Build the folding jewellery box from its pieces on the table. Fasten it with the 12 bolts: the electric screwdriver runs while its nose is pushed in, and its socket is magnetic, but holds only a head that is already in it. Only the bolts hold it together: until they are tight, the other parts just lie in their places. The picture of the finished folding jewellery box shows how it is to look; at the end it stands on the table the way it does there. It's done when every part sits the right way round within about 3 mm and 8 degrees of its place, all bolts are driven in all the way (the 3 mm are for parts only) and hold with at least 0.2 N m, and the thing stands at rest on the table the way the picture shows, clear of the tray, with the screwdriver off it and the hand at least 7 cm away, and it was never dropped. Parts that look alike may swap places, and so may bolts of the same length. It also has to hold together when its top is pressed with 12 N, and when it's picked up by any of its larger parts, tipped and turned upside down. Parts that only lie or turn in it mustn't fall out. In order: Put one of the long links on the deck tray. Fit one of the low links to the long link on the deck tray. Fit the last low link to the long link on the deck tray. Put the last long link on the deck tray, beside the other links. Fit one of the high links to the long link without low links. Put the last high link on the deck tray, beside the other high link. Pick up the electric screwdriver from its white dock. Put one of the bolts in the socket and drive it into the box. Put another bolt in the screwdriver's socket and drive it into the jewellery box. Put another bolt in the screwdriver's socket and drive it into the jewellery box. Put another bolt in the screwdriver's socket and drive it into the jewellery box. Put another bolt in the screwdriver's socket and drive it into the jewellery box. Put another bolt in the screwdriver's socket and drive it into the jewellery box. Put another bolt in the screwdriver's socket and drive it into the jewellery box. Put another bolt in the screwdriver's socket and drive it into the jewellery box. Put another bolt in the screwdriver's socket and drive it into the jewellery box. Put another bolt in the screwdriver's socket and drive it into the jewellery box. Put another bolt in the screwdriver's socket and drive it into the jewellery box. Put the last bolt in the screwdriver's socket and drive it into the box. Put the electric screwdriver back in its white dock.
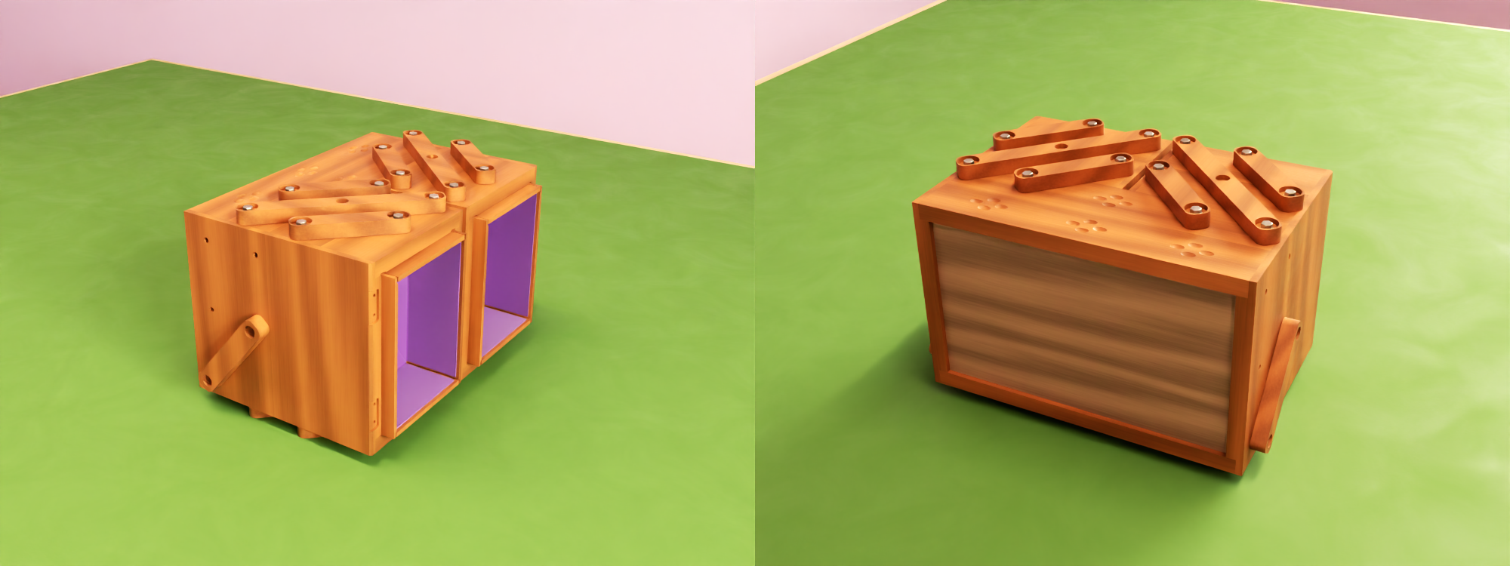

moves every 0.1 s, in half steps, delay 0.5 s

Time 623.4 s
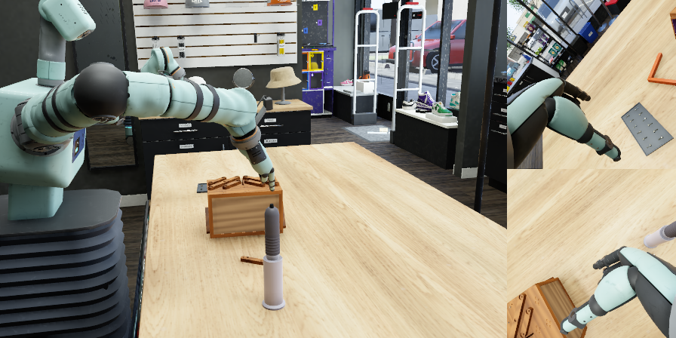C516 R504580528510546588524585453060t513490603i513588604m505537563e438523453 L449564677503600500400503492055t512507604i512414605m505463562e371567695

R493552493528606575500e520506522
R494548491524602574500 Le507502506
R489544492522600572500e518500522
R488544489521598569500
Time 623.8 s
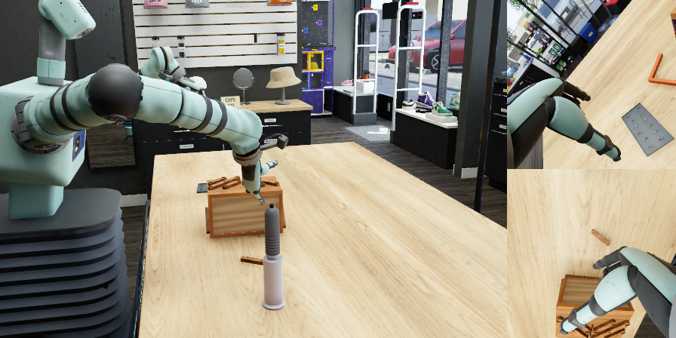C516 R507590530555540574450586491060t513490603i513588604m505537563e442522457 L449563677503600500400503492055t512507604i512414605m505463562e371566695

R489530492518594563500
R484536491516590560500
R489526492515584554500
R491524492514578550500
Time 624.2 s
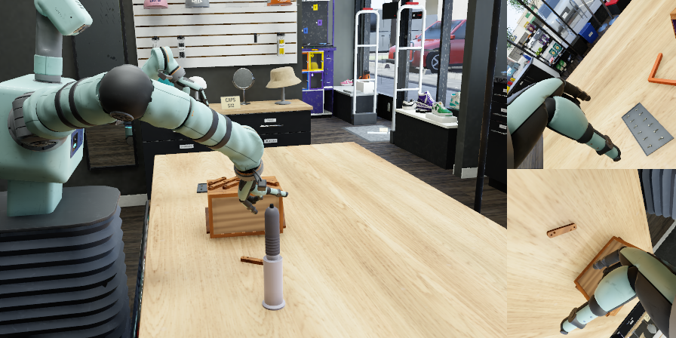C516 R506604526567567531430544557060t513490603i513588604m505537563e445524461 L449564676503600500400503492055t512507604i512414605m505463562e371567695

R493522494514570544500
R495516495511562537500
R497512495510554531500
R497508495509544524500
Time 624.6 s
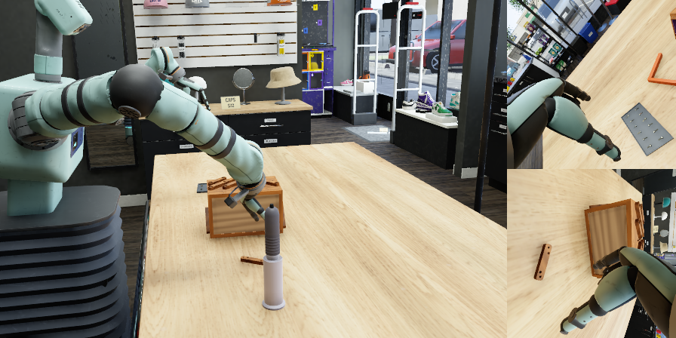C516 R503612523541591502474510596060t513489603i513588604m505537563e448523465 L449564676503600500400503492055t512507604i512414605m505463562e371567694

R497506495506534520500
R499504496503524513500
R500500498503514507500
R498498500502506502500
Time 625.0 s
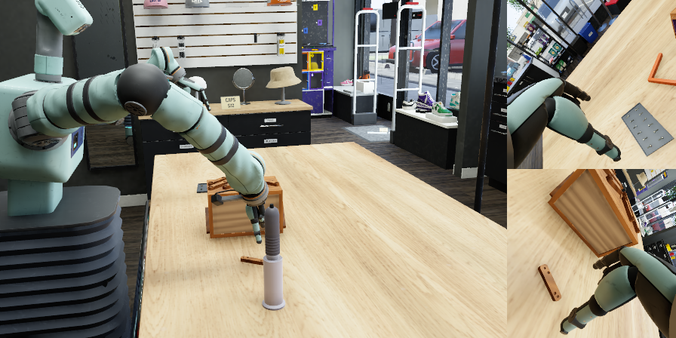C516 R501616523514599497517501599060t513489603i513588604m505537563e450523468 L449564676503600500400503492055t512507604i512414605m505463562e371567695

hold
R498496498500500500500
hold
hold
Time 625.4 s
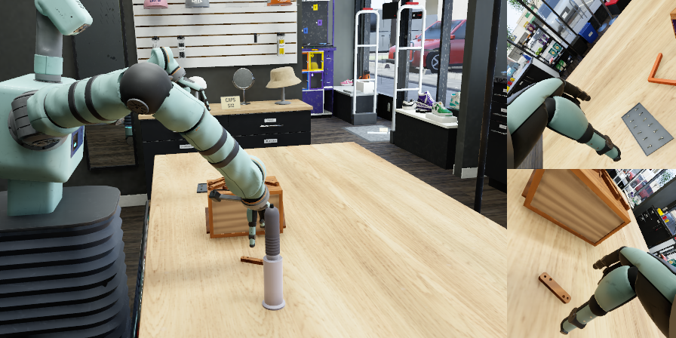C516 R500618522500600500540500592060t513489603i513588604m505537563e451523469 L449564676503600500400503492055t512507604i512414605m505463562e371567694

hold
Rt500501500i500499500
R498500500t500504501i500496501
R498506500t500513503i500488503m500500498
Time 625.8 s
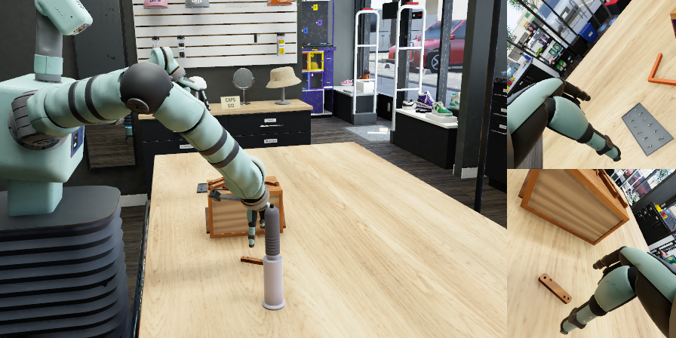C516 R500618522500600500541500591060t513489603i513588604m505537563e451523469 L449564676503600500400503492055t512507604i512414605m505463562e371567694

R498510500t500521504i500481502m500500497
R496512497t500522503i500481501
R496516497t500524501i501478499m500500497
R498518500t501523498i502480496m500500497
R498518500t500493497i500510498m500500502
R496516499t500492498i499512500m500499503
